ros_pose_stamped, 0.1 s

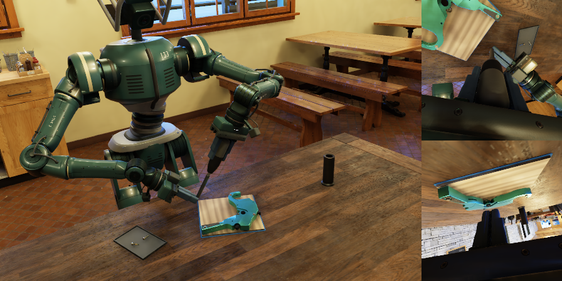R 415 -16 87, 34 73 -59, -91 42 1, 3. L 452 64 232, -20 -42 -88, 5 -91 42, 36. Base. Camera 1383 -444 740, -81 43 -39, 49 87 -7
right_pose: {position: {x: 0.4145, y: -0.0162, z: 0.0865}, orientation: {x: -0.478, y: 0.753, z: 0.245, w: 0.380}}
right_gripper: {position: 0.0026}
left_pose: {position: {x: 0.4515, y: 0.0636, z: 0.2319}, orientation: {x: 0.970, y: 0.003, z: -0.105, w: 0.217}}
left_gripper: {position: 0.0356}
base: {forward: 0.0000, left: 0.0000, turn_left: 0.000}

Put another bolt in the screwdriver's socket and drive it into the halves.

right_pose: {position: {x: 0.4147, y: -0.0145, z: 0.0896}, orientation: {x: -0.478, y: 0.750, z: 0.248, w: 0.384}}
right_gripper: {position: 0.0000}
left_pose: {position: {x: 0.4507, y: 0.0642, z: 0.2338}, orientation: {x: 0.970, y: 0.002, z: -0.105, w: 0.218}}
left_gripper: {position: 0.0004}
